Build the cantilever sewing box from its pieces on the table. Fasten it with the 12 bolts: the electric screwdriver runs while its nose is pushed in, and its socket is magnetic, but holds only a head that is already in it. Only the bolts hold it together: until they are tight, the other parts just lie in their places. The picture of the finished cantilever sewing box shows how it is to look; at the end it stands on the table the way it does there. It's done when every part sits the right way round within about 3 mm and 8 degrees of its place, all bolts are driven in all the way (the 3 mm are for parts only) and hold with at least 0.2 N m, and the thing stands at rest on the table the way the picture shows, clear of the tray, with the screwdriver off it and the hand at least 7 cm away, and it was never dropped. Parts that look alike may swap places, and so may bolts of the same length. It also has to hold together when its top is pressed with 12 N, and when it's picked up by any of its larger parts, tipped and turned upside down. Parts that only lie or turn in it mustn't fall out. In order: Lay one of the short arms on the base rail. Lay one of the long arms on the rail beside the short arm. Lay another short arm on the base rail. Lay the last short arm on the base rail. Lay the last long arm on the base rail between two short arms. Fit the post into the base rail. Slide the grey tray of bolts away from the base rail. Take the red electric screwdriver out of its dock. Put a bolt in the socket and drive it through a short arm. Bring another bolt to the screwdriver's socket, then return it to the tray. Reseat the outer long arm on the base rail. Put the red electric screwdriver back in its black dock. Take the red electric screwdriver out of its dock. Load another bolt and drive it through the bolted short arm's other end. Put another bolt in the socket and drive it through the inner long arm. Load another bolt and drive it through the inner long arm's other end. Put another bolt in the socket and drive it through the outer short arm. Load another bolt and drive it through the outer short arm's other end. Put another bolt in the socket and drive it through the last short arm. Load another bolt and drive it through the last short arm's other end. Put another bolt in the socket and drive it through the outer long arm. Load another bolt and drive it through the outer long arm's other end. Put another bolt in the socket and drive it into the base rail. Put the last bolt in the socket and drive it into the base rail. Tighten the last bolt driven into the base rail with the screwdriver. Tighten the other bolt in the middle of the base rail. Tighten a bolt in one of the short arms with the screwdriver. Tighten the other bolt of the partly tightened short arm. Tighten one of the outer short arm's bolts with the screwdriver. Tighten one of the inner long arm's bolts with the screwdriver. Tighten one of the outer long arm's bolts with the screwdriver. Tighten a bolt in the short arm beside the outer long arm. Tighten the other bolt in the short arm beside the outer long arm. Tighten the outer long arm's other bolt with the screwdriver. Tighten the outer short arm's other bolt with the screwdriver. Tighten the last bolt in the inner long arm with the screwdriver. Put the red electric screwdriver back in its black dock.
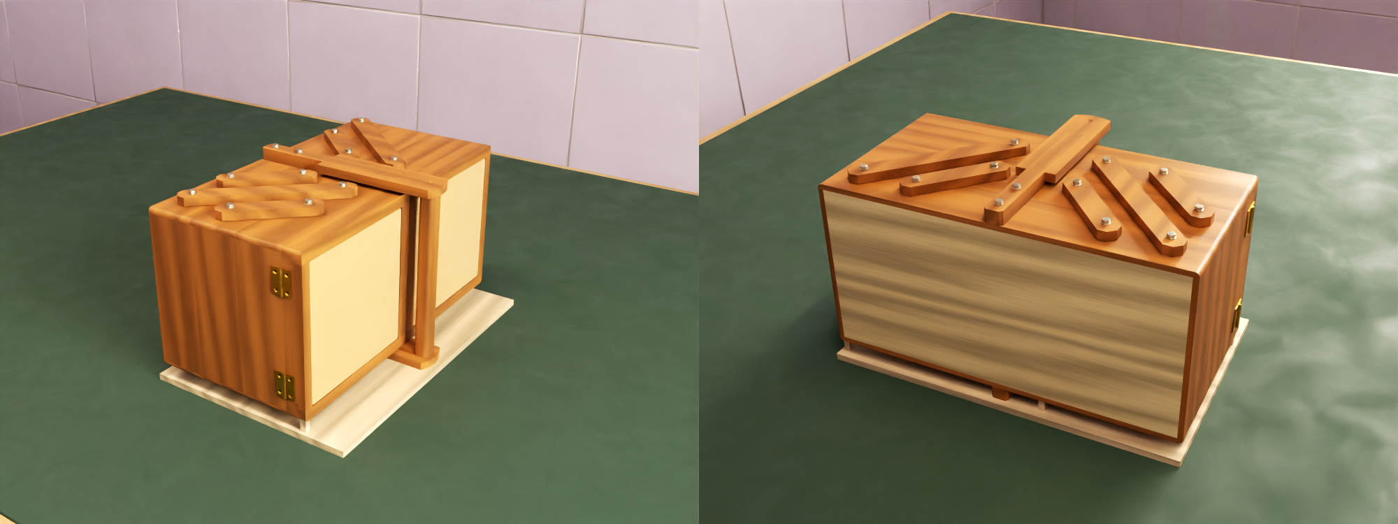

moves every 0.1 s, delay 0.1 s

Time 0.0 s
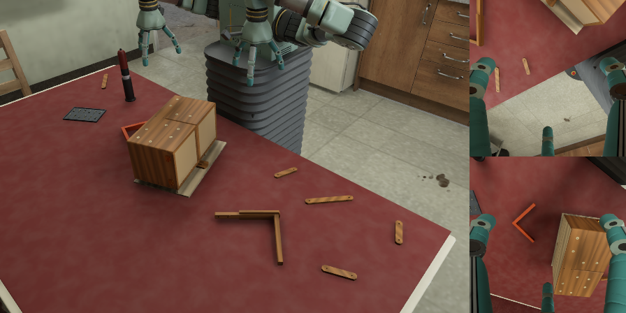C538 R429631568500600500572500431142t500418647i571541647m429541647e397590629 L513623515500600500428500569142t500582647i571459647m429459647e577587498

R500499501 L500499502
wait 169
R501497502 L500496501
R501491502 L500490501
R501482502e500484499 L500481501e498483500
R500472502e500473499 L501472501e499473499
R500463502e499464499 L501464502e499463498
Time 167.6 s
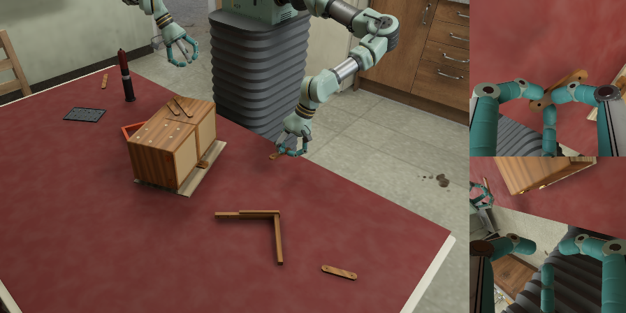C538 R458645577550583475481538590034t500475633i521512633m478512633e397601655 L538691501466594492427468439016t500514629i516495631m484494631e612606540

R505493502502503488500 L491488509507492504500
R505490502503505482500 L487484513511487505500
R506487501504507478500 L484483515514484506500
R505486500505508476500 L483483516516482507500
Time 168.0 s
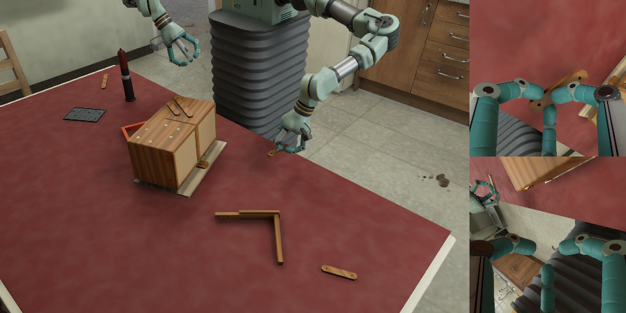C538 R459643577559577475488538592034t500475633i521512633m478512633e396603656 L535688503463593496434471431016t500514629i516495631m484494631e613605540

R506485500505508475500 L482483516516481507500
R504485499504509475500 L482483516517480507500
R503485499504509475500 L482483517518481506500
R501485498504510475500 L481483517518481506500
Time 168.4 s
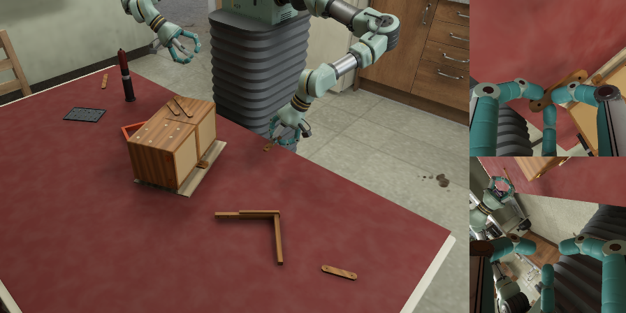C538 R461639576574561473505535593034t500475633i521512633m478512633e397611659 L530683508457590504451480415016t500514629i516495631m484494631e612605539

R499485498504510475500 L481483516518481505500
R498485498504511475500 L481483516519481505500
R497485498504511476500 L481483515519482504500
R496485497503511476500 L481484515520482504500
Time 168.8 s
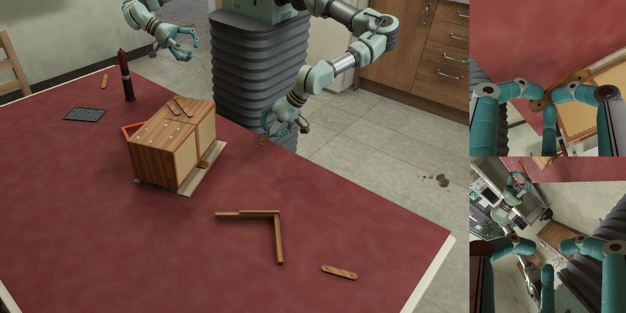C538 R462634575584542467523528593034t500475633i521512633m478512633e397620663 L524679512451586512469495405016t500514629i516495631m484494631e612605539

R495485497503511476500 L481484516520482504500
R493486497503512476500 L481485516520482503500
R491486497504512476500 L482485517520483503500
R490486498504512477500 L482485516520483502500
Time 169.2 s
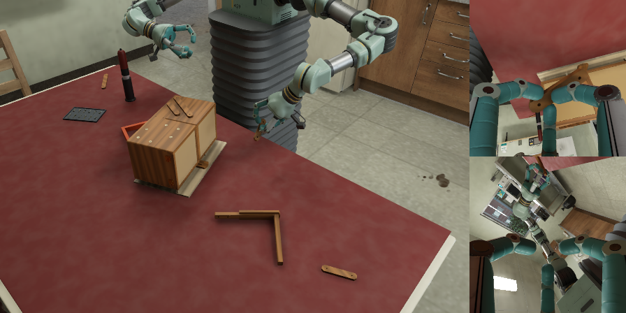C538 R460629573588520456541515590034t500475633i521512633m478512633e400630668 L518674518445581520489517402016t500514629i516495631m484494631e610606538

R490486498503511478500 L482485516521484502500
R492489499503510482500 L482485516521484502500
R494492499502507487500 L482485516522484502500
L482485516522484501500
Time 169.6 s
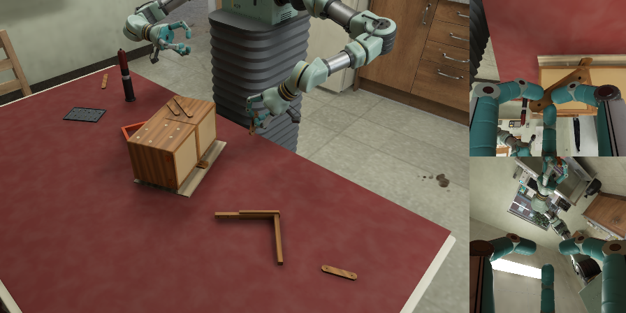C538 R457625572585505448552504585034t500475633i521512633m478512633e402635672 L513670522440576526503535407016t500514629i516495631m484494631e609607538

R498496501500502496500 L483485516522485501500
L483485515522485500500
L484485515522486500500
L484485514523486499500
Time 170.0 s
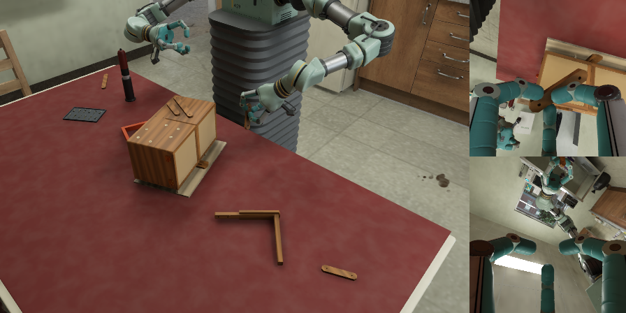C538 R456624572584501446554501584034t500475633i521512633m478512633e402637673 L508666526435569533517555419016t500514629i516495631m484494631e608608537

L484485514523486499500
L484485514523486499500
L484484514523487498500
L484484514524487498500
